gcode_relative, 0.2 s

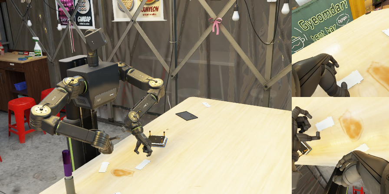R 346 -234 133, -53 85 0, 0 0 -100, 22, tips 13 22 105, 20 56 106, 5 57 106, -8 34 55, -18 33 50. L 487 -154 54, 0 -26 -97, -100 -4 1, 29, tips 13 -11 91, 13 -68 92, 5 -37 62, -8 -34 56, -18 -33 50. Base. Camera 1333 -1296 837, -55 78 -31, 82 56 -5

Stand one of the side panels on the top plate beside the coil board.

T1 G91 G1 X0.0 Y0.0 Z0.0 A0.0 B0.0 C0.0 S21.8
T2 G91 G1 X-0.4 Y0.1 Z-2.3 A0.0 B0.0 C0.0 S29.2
